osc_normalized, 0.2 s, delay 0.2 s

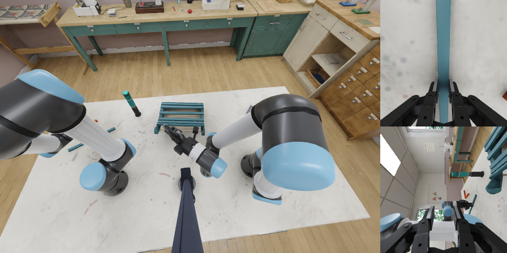R 207 60 302, 71 71 0, 0 1 -100, 36. L 374 596 27, 0 0 -100, 89 45 0, 19. Camera -94 -7 847, 49 -6 -87, -11 -99 0

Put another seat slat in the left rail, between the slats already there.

[0.042, 0.040, 0.000, 0.000, 0.000, 0.000, 0.16, 0.000, 0.000, 0.048, 0.000, 0.000, 0.000, 0.99]
